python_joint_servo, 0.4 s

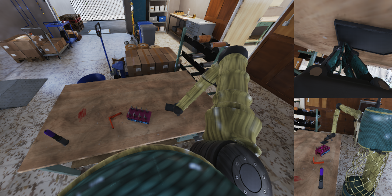R joints 111 55 2 115 11 64 -22, 560 -633 794, 50 -58 -64, 76 65 0, 6. Torso joints 770. Base. Head -27 47. Camera 121 -37 1619, 61 -31 -73, -45 -89 0
arm.servo_j([1.944, 0.960, 0.031, 2.012, 0.188, 1.116, -0.377])
arm.gripper.move(0.006)
torso.move(0.770)
base.move(0.000, 0.000, 0.000)
head.move(-0.471, 0.819)

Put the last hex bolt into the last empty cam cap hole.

arm.servo_j([1.960, 0.962, 0.020, 2.020, 0.181, 1.113, -0.382])
